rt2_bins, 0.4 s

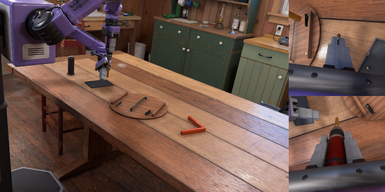R 471 -58 266, 0 0 -100, -5 -100 0, 31. L 492 23 69, -43 -68 -59, -21 71 -67, 2. Base. Camera -372 -1288 639, 62 68 -38, 76 -63 12

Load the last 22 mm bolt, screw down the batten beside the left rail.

0 128 128 128 128 128 128 255 131 113 129 156 212 182 246 128 128 128
